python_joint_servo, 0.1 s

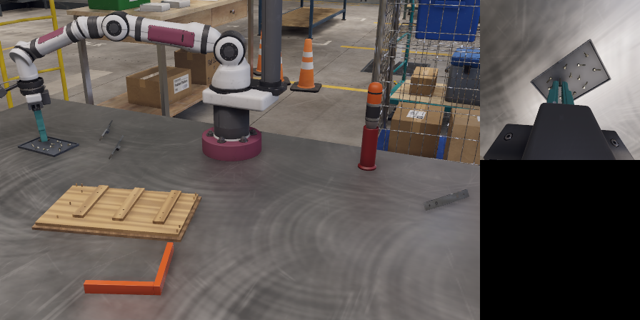R joints 69 74 39 -26 83 131, 194 -522 786, -4 3 -100, 69 73 -1, 6. Camera 1176 582 1318, -82 -39 -41, -42 91 -1
arm.servo_j([1.201, 1.284, 0.674, -0.452, 1.455, 2.288])
arm.gripper.move(0.006)

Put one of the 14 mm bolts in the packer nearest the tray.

arm.servo_j([1.192, 1.209, 0.719, -0.446, 1.533, 2.188])
arm.gripper.move(0.000)
